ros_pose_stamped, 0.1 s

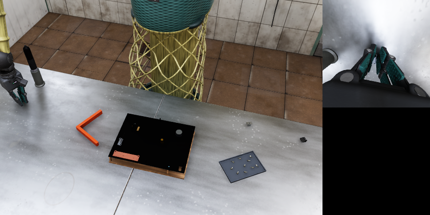R 677 -465 783, 0 0 -100, 93 -37 0, 13. Base. Camera 1392 455 1762, -65 -23 -73, -33 94 0
pose: {position: {x: 0.6774, y: -0.4647, z: 0.7831}, orientation: {x: -0.827, y: -0.562, z: 0.001, w: 0.002}}
gripper: {position: 0.0129}
base: {forward: 0.0000, left: 0.0000, turn_left: 0.000}

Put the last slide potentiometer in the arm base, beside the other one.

pose: {position: {x: 0.6776, y: -0.4652, z: 0.7806}, orientation: {x: -0.827, y: -0.562, z: 0.001, w: 0.001}}
